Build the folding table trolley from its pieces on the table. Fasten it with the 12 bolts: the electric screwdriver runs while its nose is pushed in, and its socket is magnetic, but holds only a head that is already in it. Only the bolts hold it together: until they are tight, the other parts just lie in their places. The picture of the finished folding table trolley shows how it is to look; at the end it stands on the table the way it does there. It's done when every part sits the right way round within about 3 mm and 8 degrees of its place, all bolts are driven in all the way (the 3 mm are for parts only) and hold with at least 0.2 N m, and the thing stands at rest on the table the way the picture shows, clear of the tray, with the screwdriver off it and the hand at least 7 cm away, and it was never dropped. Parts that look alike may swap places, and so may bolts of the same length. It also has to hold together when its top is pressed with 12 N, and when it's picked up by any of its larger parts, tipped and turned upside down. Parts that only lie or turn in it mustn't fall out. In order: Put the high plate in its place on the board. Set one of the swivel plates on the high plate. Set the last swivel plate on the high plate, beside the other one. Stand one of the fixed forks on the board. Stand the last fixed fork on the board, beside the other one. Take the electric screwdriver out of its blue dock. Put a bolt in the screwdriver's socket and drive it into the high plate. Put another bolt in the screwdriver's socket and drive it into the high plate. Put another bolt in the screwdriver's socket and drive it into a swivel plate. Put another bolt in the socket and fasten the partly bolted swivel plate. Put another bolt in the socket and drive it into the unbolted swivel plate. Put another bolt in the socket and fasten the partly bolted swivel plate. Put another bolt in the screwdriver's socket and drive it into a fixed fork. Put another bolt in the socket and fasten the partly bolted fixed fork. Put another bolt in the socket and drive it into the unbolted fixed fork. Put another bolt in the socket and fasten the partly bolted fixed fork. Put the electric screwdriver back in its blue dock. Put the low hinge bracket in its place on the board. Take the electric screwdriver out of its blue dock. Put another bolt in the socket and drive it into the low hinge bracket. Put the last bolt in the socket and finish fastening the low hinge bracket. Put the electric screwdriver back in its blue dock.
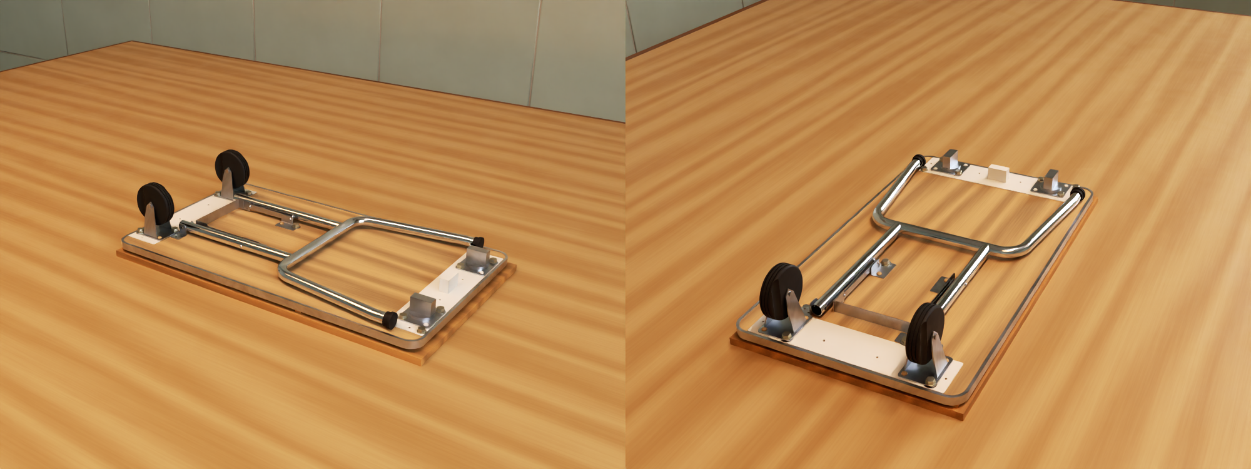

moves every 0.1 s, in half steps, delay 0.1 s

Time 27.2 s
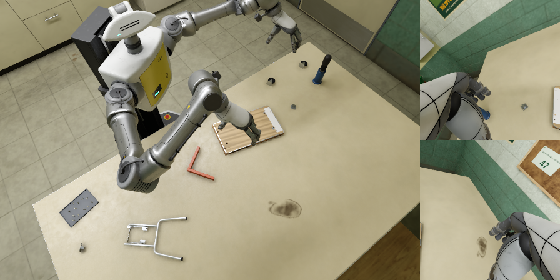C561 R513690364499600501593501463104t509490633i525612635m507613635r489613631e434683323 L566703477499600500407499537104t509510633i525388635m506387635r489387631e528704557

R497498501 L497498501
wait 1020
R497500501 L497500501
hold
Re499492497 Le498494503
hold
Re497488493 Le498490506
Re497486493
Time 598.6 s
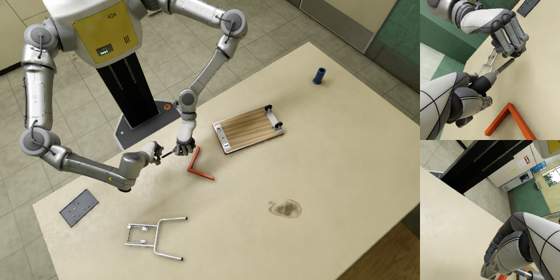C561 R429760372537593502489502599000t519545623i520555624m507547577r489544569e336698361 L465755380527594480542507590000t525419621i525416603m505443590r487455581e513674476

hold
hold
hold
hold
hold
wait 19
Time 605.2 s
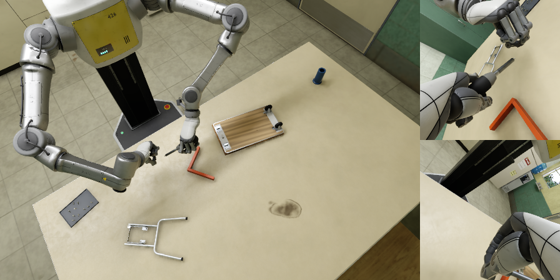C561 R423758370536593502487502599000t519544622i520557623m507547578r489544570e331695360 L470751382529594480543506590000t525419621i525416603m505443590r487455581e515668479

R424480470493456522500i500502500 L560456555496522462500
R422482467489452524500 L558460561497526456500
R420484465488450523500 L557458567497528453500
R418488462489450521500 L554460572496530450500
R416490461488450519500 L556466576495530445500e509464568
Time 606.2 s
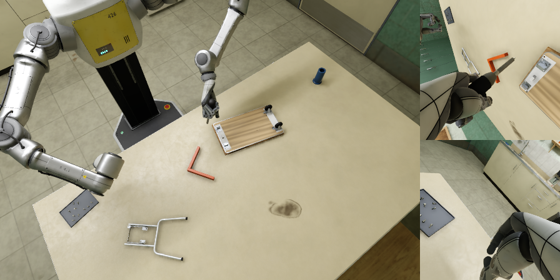C561 R378752350505600499415505553000t518540622i519561624m507547580r489544572e323674356 L502734413573542445569460561000t525419621i525416602m505443589r487455581e523651514

R414504457491446504500 L505544515500508486500e502532489
R414506457491446504500 L500538504
R414512457493446503500 L497530501
R417516459494446501500 L496520502
R424518463494446501500
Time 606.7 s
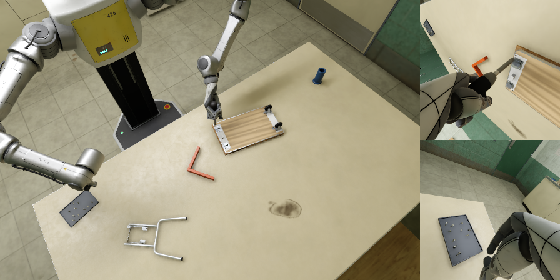C561 R356754338505600493400505505000t518540622i519562624m507547580r489544572e308665358 L504745417573531439567452556000t525419621i525416602m505443589r487455581e524659514

R431522468496448502500
R439526468497452501500
R452532474498462499500
R469536485500472500500
R484536492499484502500
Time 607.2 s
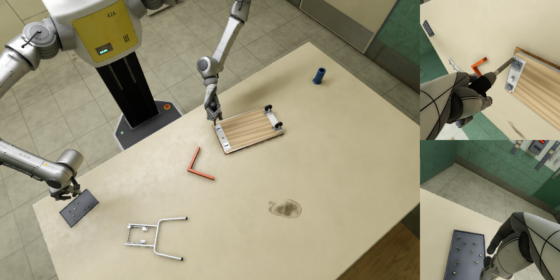C561 R339761329508600494408505461000t518540622i519562624m507547580r489544572e293661363 L504745417573531439567452556000t525419621i525416602m505443589r487455581e524660514

R492532497497494501500
R497520501498498499500
R498506503
hold
R501498503
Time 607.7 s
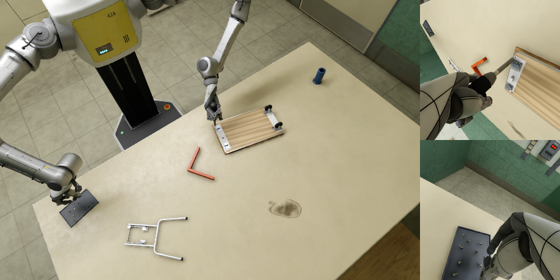C561 R336768327508600494411504454000t518540622i519562624m507547580r489544572e292664363 L504746417573531439567452556000t525419621i525416602m505443589r487455581e524660514

hold
hold
R499498502
L499498502
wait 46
L499498502
hold
hold
L499498502
L499500502
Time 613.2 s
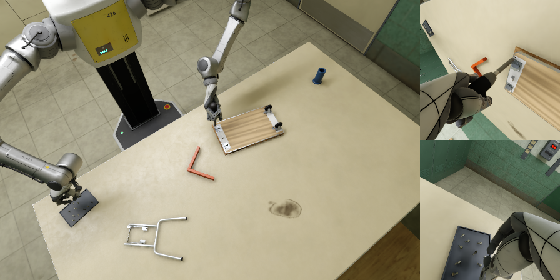C561 R336768327508600494411504454000t518540622i519562624m507547580r489544572e293664363 L504746417573531439567452556000t525419621i525416602m505443589r487455581e524660513

L497500501
L496498502
hold
L502498504
L502498501
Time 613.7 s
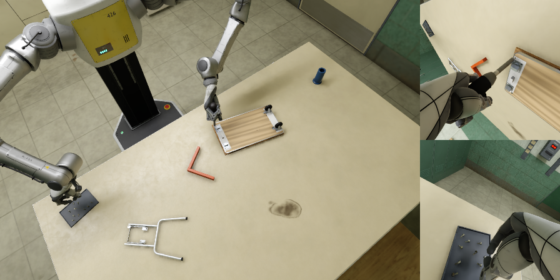C561 R336768327508600494411504454000t518540622i519562624m507547580r489544572e293664363 L504746417573531439567452556000t525419621i525416602m505443589r487455581e524660513

L498498499
hold
L500496504
L500496504
L500498500
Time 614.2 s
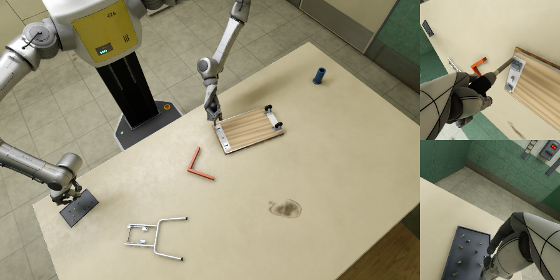C561 R336768327508600494411504454000t518540622i519562624m507547580r489544572e293664363 L504746417573531439567452556000t525419621i525416602m505443589r487455581e524660513

hold
L496498502
L495498504
L498500503
hold
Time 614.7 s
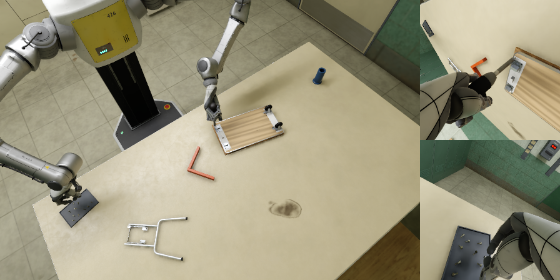C561 R336768327508600494411504454000t518540622i519562624m507547580r489544572e293664363 L504746416573531439567452556000t525419621i525416602m505443589r487455581e524661513

L501498503
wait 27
L499498502
L499500502
L499502502
L499504502500500500500
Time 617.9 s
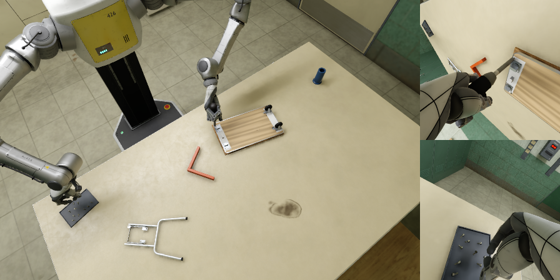C561 R336768327508600494411504454000t518540622i519562624m507547580r489544572e293664363 L504747416573531439567452556000t525419621i525416602m505443589r487455581e524661513

L499504502
L501506503499500497500
Lm500501497r500500496
L502506501
hold
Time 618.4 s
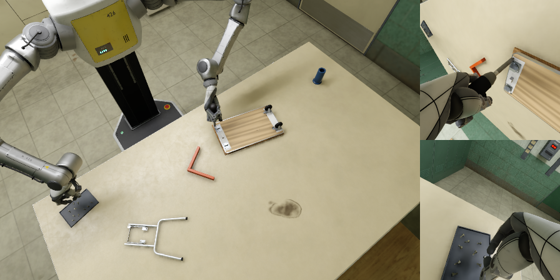C561 R336768327508600494411504454000t518540622i519562624m507547580r489544572e293664363 L504747416573530439567451556000t525419621i525416602m505443589r488456581e523662513

L502504504
hold
L500504504
L498506503r500500495
L499506502
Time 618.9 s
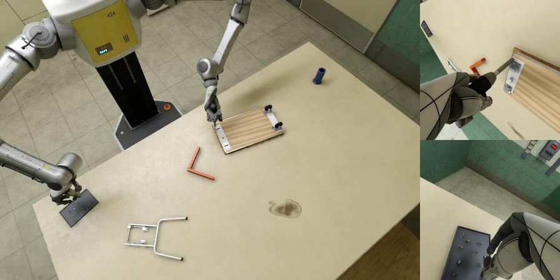C561 R336768327508600494411504454000t518540622i519562624m507547580r489544572e293664363 L504748416573530439567451556000t525419621i525416602m505443589r488456580e524662513

Lm500501496
L503504502
L502506504
L501506506
hold
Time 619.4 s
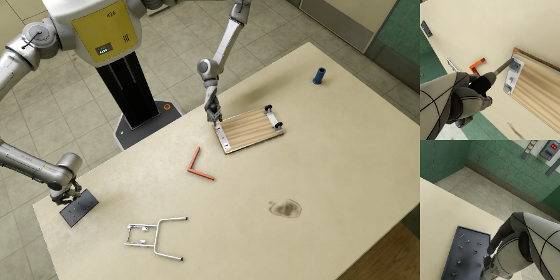C561 R336768327508600494411504454000t518540622i519562624m507547580r489544572e293664363 L504748416573531439567451556000t525419621i525416602m505444589r488456580e524662513

hold
L499506502
hold
hold
Li500506498
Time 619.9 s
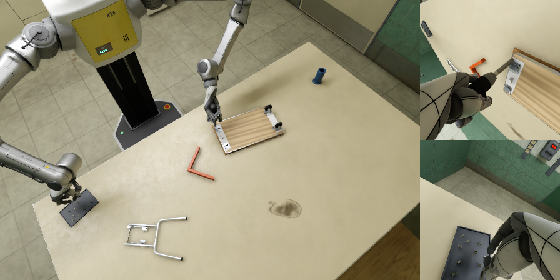C561 R336768327508600494411504454000t518540622i519562624m507547580r489544572e293664363 L504748416573531439567451556000t525419621i525416602m505444589r488456580e524662513

hold
L501508506
hold
hold
Lm500501496
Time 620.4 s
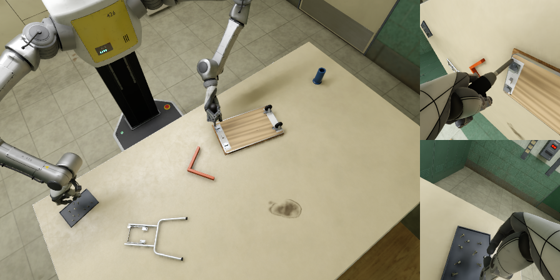C561 R336768327508600494411504454000t518540622i519562624m507547580r489544572e293664363 L504748416573531439567451556000t525419621i525416602m505444589r488456580e524662513

L501508503
hold
hold
hold
hold
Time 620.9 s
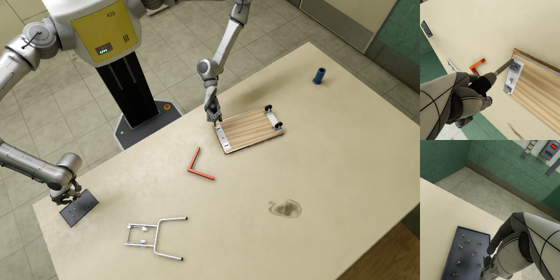C561 R336768327508600494411504454000t518540622i519562624m507547580r489544572e293664363 L504748416573531439567452556000t525419621i525416602m505444589r488456580e524662513

hold
L501504503
L501502503
L500500504500500500500
L500500504
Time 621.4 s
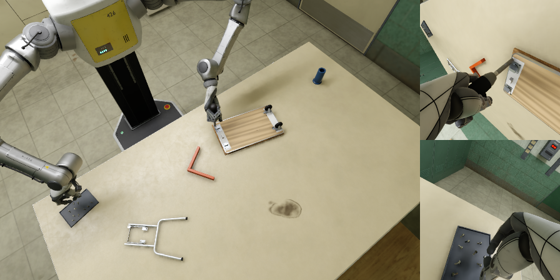C561 R336768327508600494411504454000t518540622i519562624m507547580r489544572e293664363 L504748416573531439567451556000t525419621i525416602m505444589r488456580e524662513

hold
hold
L500508504499498497500
L500510504498498496500
L500512504
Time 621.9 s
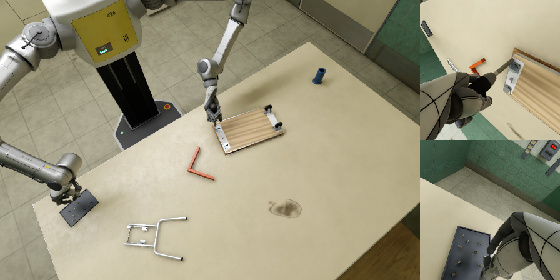C561 R336768327508600494411504454000t518540622i519562624m507547580r489544572e293664363 L504748416574531440567451556000t525419621i525416602m505444589r488456580e524662513

L501512503499500497500
hold
Lm500501496
hold
hold
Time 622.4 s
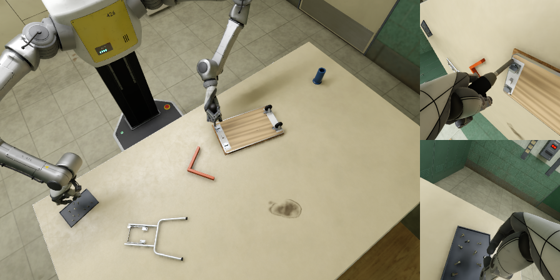C561 R336768327508600494411504454000t518540622i519562624m507547580r489544572e293664363 L504748416573531439567452556000t525419621i525416602m506444588r488457580e523663513

hold
hold
hold
hold
hold
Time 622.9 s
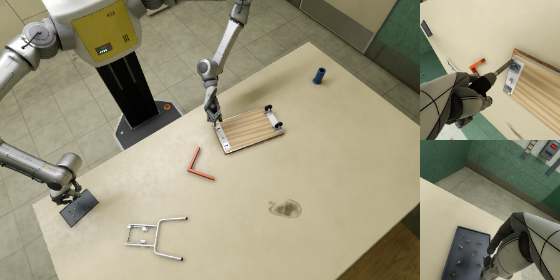C561 R336768327508600494411504454000t518540622i519562624m507547580r489544572e293664363 L504748416573531440567452556000t525419621i525416602m506444588r488457580e524663513

hold
hold
hold
hold
hold
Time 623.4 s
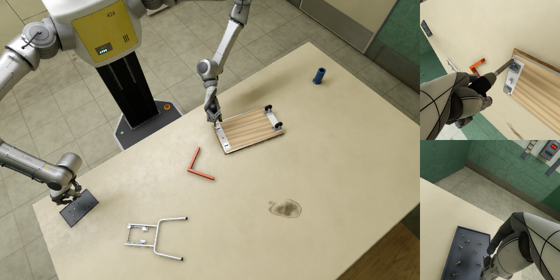C561 R336768327508600494411504454000t518540622i519562624m507547580r489544572e293664363 L504748416573531440567452556000t525419621i525416602m506444588r488457580e524663513

hold
hold
hold
hold
hold
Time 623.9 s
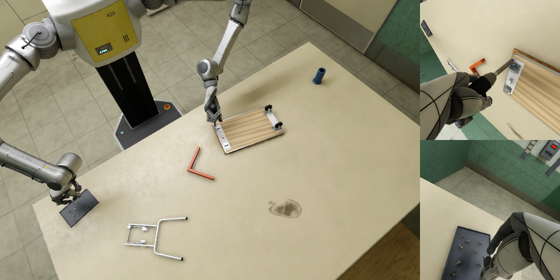C561 R336768327508600494411504454000t518540622i519562624m507547580r489544572e293664363 L504748416573531440567452556000t525419621i525416602m506445588r488457580e524663513

hold
hold
hold
hold
hold
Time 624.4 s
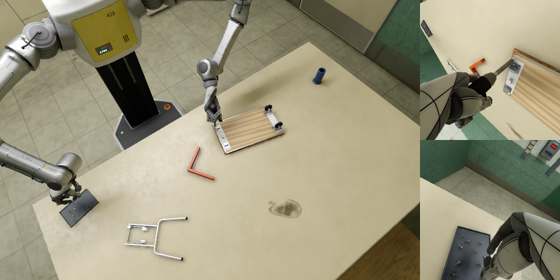C561 R336768327508600494411504454000t518540622i519562624m507547580r489544572e293664363 L504748416573531440567452556000t525419621i525416602m506445588r488457580e524663513

hold
hold
hold
hold
hold
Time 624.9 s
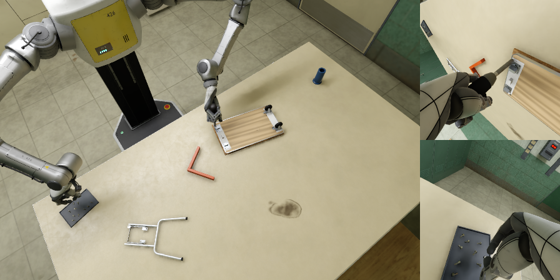C561 R336768327508600494411504454000t518540622i519562624m507547580r489544572e293664363 L504748416573531440567452556000t525419621i525416602m506445588r488457580e524663513

hold
hold
L501506506
L501502506
L500498504499500497500
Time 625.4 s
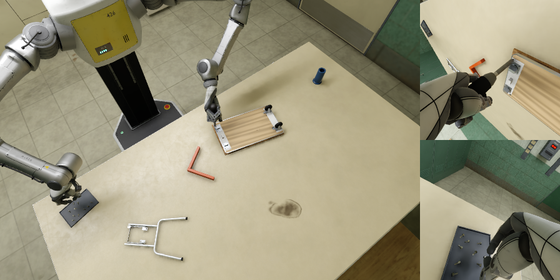C561 R336768327508600494411504454000t518540622i519562624m507547580r489544572e293664363 L504748416573531440567451556000t525419621i525416602m506445588r488457580e524663513

L501496503
L501494503500500500500m500501496e500494493
Re504502498 L500492504
L501490503e499494497
Re500506500 L498488503500500500500
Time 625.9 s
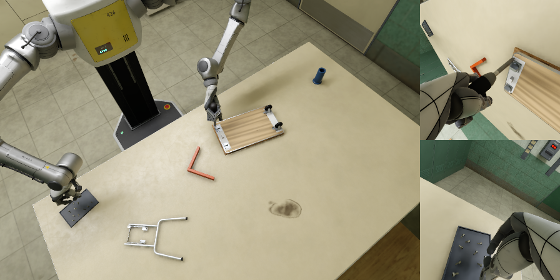C561 R336769327508600494411504454000t518540622i519562624m507547580r489544572e293664363 L504747417573531440567451556000t525419621i525416602m506444588r488457580e524661513

L497486501
hold
hold
hold
hold
hold
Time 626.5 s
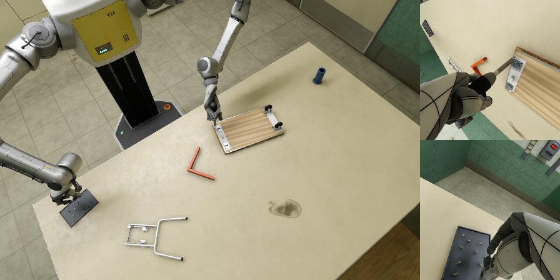C561 R336768327508600494411504454000t518540622i519562624m507547580r489544572e293664363 L504745416573531440567451556000t525419621i525416602m506444588r488457580e524660513

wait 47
L499500502
hold
L499500502
L499500502501500503500
hold
hold
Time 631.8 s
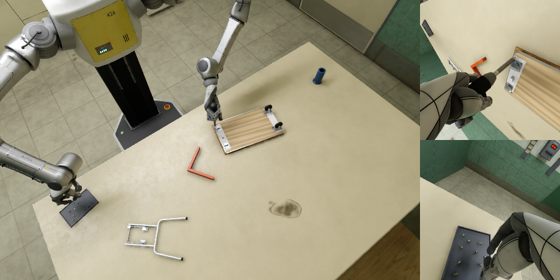C561 R336768327508600494411504454000t518540622i519562624m507547580r489544572e293664363 L504746416573531440567452556000t525419621i525416602m506444588r488457580e524660513

L498498503
hold
L500498504
L501498503
L497498501
hold
